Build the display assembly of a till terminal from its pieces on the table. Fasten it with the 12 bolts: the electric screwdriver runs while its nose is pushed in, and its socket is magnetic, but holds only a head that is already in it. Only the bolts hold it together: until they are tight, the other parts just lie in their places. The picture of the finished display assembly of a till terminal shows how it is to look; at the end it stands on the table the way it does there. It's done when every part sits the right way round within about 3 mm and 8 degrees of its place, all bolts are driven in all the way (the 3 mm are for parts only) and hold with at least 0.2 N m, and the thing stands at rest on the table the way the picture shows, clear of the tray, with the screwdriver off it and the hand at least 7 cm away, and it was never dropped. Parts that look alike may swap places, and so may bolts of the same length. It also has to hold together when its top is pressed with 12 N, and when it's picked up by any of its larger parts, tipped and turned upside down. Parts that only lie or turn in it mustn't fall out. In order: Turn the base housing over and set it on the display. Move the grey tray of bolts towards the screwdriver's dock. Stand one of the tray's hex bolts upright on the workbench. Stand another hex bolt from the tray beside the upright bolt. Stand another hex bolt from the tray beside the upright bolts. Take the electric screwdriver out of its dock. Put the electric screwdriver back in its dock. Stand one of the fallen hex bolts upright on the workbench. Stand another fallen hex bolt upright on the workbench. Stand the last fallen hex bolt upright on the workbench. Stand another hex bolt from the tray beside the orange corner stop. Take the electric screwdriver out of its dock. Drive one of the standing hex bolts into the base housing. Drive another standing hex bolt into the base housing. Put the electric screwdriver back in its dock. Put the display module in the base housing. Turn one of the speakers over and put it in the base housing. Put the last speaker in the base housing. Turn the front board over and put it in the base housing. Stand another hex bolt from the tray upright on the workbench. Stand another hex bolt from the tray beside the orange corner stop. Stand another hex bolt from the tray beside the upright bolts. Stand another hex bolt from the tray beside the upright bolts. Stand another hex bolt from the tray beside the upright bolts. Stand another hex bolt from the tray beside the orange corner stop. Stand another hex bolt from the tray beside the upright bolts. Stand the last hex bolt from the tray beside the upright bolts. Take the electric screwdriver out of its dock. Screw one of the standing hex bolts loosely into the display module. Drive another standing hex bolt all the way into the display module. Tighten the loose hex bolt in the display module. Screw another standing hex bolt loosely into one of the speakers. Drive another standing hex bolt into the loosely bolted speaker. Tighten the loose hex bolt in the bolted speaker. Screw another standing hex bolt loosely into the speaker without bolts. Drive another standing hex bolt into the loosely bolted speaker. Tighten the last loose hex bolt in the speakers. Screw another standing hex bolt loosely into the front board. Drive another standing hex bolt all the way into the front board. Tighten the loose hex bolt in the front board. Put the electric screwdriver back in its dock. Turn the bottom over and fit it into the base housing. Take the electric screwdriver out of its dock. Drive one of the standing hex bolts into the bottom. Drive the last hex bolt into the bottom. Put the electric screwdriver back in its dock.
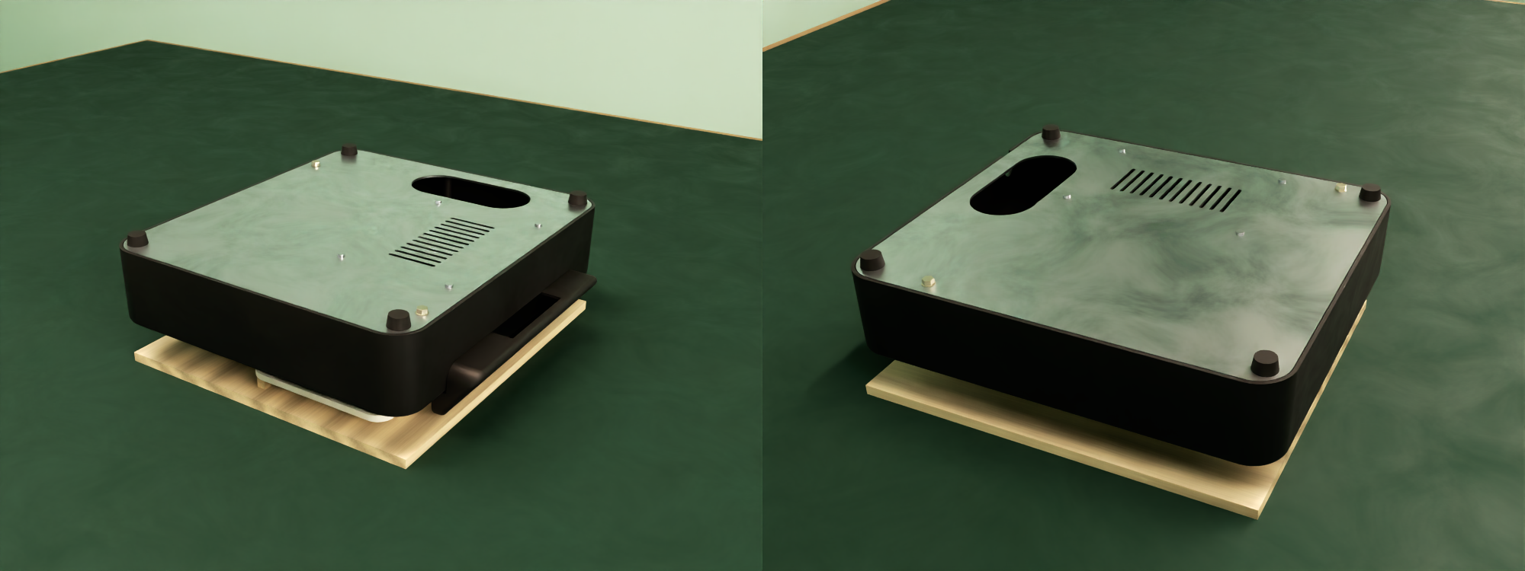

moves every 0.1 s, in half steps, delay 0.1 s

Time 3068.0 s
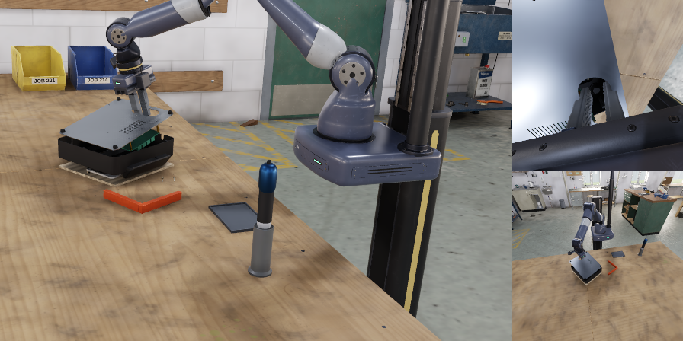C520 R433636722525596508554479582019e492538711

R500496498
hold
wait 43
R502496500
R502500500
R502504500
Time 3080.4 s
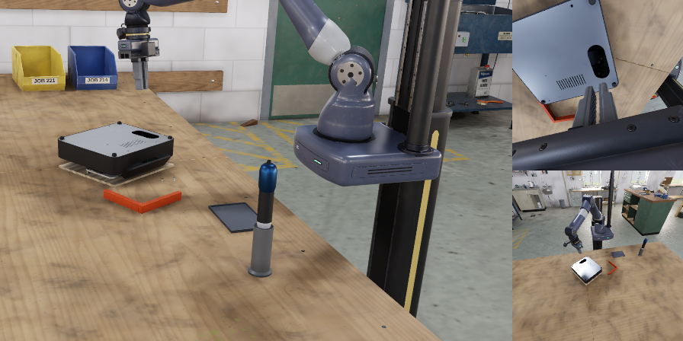C520 R432617722512599488555504584008e502527716

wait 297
R504498496
R510496490
R517492476500504496504
R525490457502508494500
R535490439504508492504
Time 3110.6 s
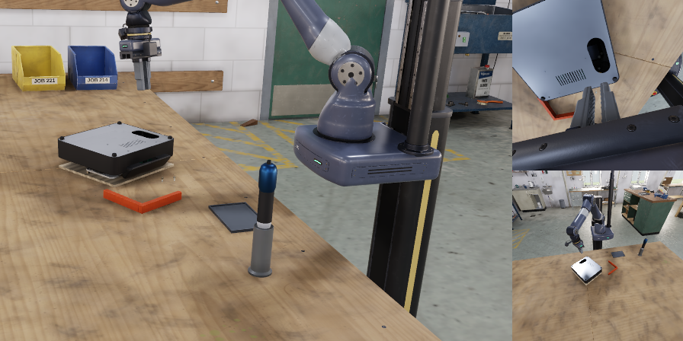C520 R433616719513598488556503583012e503526715

R544488419506510490500
R548488409506512490504
R552490411508510490500
R554490415508510490504
R552490415508510492500
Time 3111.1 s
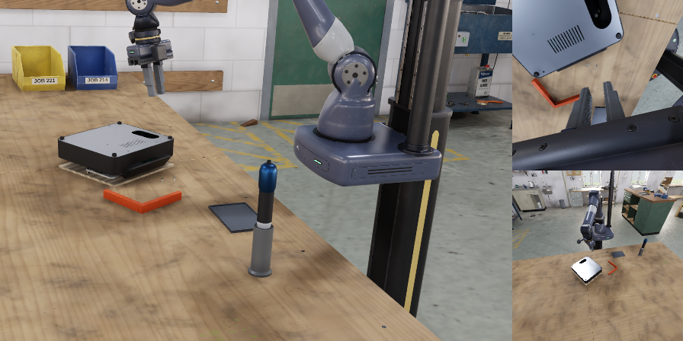C520 R446613695521598493564492576023e509519704

R548488419508508494504
R550486417510508496500
R550488417510506498504
R550492417508506498500
R548494417508506498504
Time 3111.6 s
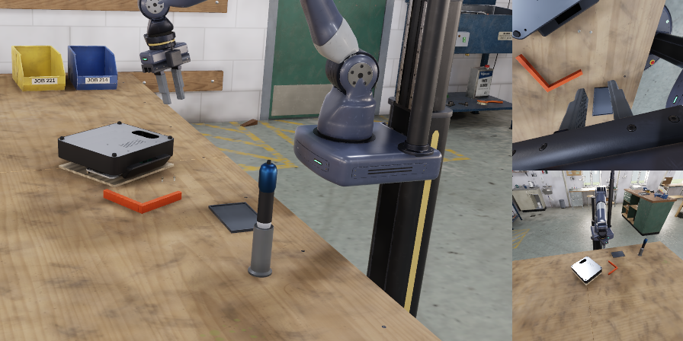C520 R460611672524597500569482570032e517514693

R548494417508506500500
R548492417508504502503
R548490417508504504500
R548490417508506504504
R546488419506506504500
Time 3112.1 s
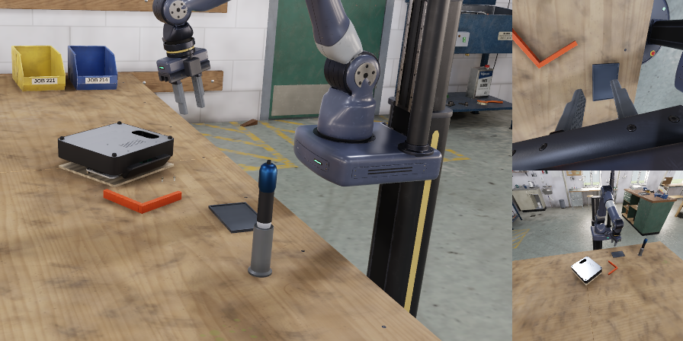C520 R473609648523597508573478565042e524513682

R544486415504504506504
R544490415504504508500
R546494417504506508504
R548496415502508508500
R548496417500508508504
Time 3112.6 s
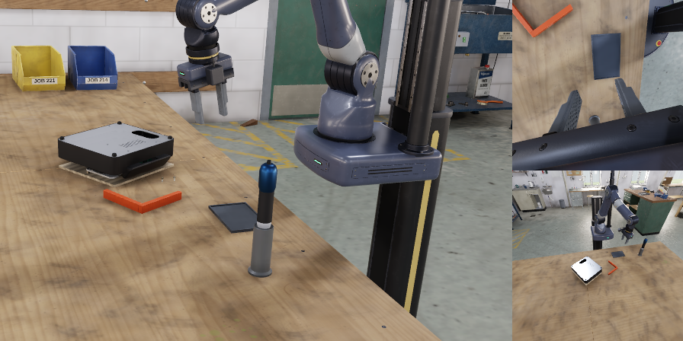C520 R485606624516598512578480560051e530513672

R546494417500508510500
R544494417498510510504
R542494415496510510500
R542492413496510510504
R544492411496512508500
